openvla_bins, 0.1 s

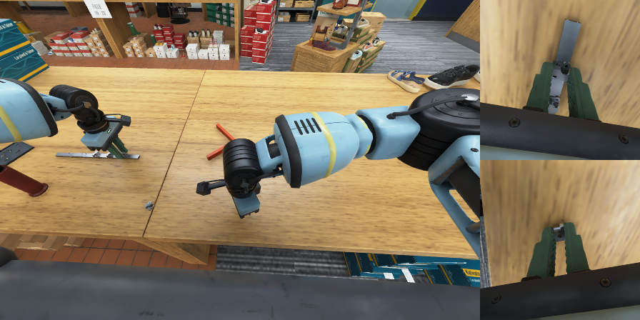R 2 133 470, -1 61 80, -37 -74 56, 12. L -426 -26 588, 0 61 80, -4 80 -60, 19. Base. Camera 1239, 0 -60 -80

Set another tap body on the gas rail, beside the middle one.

128 127 128 119 131 126 1 128 128 128 128 128 128 0 128 128 128
